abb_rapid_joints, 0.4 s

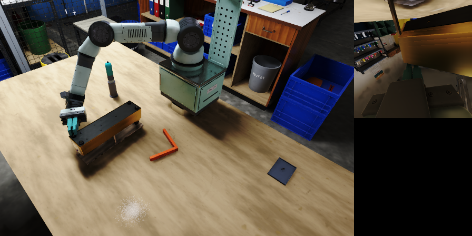R joints 41 83 18 74 76 81 26, 575 -104 137, 50 86 8, -87 50 0, 6. Camera 754 585 790, -55 -48 -68, -69 72 4
MoveAbsJ [41.4,83.2,18.4,74.1,76.2,81.5,25.9], vmax, fine, tool0;
g_MoveTo 6.2;

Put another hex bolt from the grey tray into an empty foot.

g_MoveTo 27.2;
